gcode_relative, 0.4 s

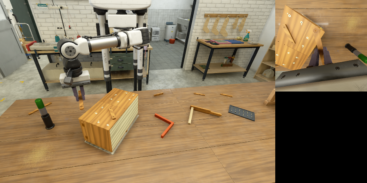R 772 -238 1011, -1 0 -100, 22 -97 0, 15. Base. Camera 1326 -65 1380, -83 14 -54, 16 99 2

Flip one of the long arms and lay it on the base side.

G91 G1 X31.9 Y72.9 Z-33.9 A0.0 B0.0 C0.0 S9.8
